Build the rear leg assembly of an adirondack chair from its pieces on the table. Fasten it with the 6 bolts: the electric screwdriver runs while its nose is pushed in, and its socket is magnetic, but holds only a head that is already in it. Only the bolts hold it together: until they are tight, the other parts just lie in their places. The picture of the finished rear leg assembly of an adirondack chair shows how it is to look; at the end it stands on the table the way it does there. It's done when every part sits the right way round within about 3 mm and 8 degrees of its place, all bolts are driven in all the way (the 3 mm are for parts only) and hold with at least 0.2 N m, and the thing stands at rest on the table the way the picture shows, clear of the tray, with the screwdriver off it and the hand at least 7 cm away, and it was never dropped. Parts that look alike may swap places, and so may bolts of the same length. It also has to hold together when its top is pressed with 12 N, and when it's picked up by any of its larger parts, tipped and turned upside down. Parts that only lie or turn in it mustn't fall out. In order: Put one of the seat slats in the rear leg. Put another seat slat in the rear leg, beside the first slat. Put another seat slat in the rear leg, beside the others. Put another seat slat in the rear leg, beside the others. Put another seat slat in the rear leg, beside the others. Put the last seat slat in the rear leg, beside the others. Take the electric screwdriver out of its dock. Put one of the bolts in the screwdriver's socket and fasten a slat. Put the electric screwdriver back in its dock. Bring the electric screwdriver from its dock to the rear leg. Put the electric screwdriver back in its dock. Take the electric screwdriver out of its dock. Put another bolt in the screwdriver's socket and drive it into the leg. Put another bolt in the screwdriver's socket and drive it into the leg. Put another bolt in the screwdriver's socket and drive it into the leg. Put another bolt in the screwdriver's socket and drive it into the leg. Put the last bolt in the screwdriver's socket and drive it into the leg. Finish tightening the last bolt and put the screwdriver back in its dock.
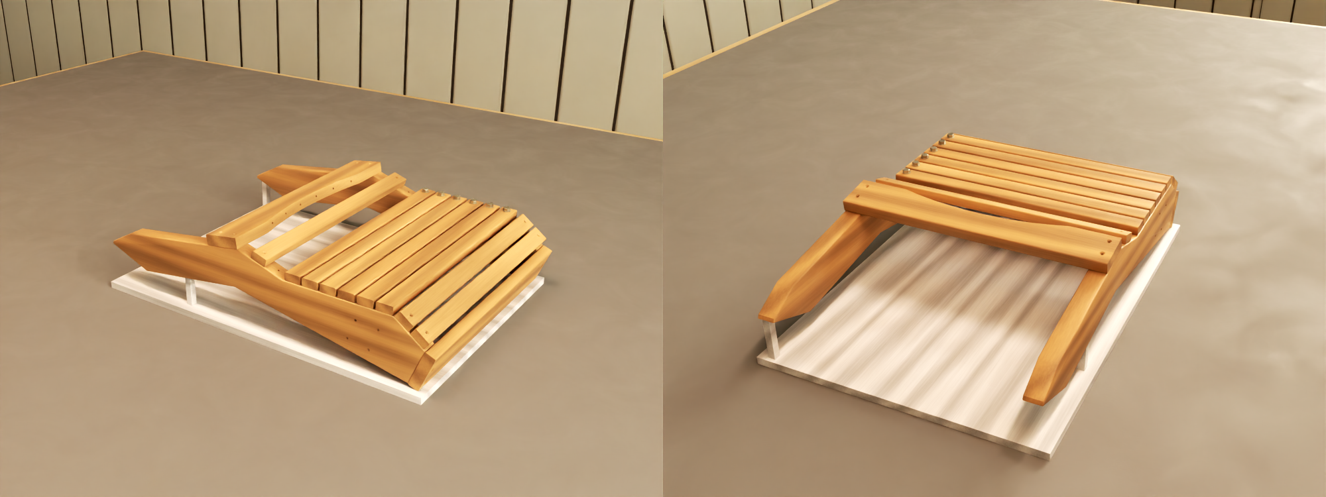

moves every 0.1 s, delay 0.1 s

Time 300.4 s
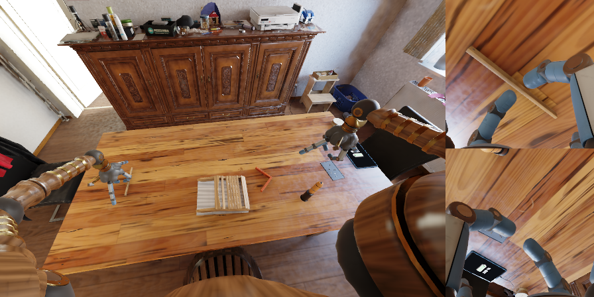C552 R639669377500600500493500600022t500479663i646500658m500521663r356500660e668579278 L335738366501600500401501487021t500520663i646500657m500479663r354500657e347613278

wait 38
L501500500t500502500m500498500
L504502504
L509505509t500502500
L515509513
L515511513500499501500
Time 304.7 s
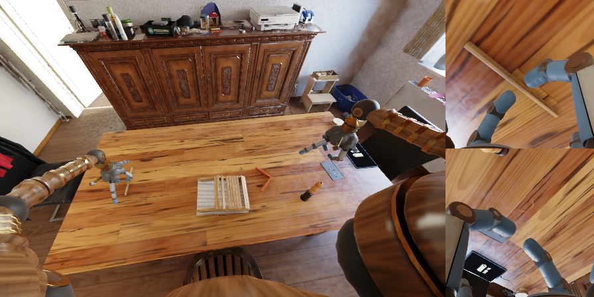C552 R639669377500600500494500600022t500479663i646500658m500521663r356500660e668579278 L337739369501600500401501487025t500522663i646500657m500478663r354500657e349614281

L511512509
L505510505
L504508501e506504508
L504506499
